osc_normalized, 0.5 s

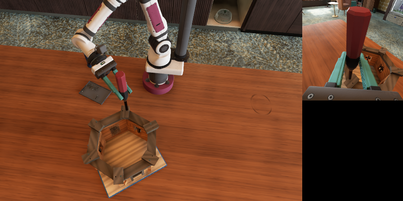R 304 -97 316, 58 69 -43, 77 -64 -1, 30. Camera 707 46 936, -53 -6 -85, -12 99 0

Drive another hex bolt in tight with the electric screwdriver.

[-0.002, -0.004, -0.014, 0.000, 0.000, 0.000, 1.00]
